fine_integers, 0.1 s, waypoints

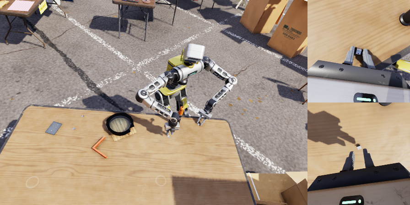R 341 -379 56, 0 0 -100, 49 87 0, 27. L 389 -50 16, 15 -56 -82, -97 -25 0, 26. Base. Camera 894 -1170 1396, -49 48 -73, 60 79 12
34114,-37917,5637,7871,30386,44,2692,38876,-4999,1555,21269,-16407,6735,2561,0,0,0

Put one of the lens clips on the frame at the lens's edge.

34106,-37931,5599,7958,30354,76,2692,38808,-5212,1305,21261,-16401,6706,2557,-3,-20,-2
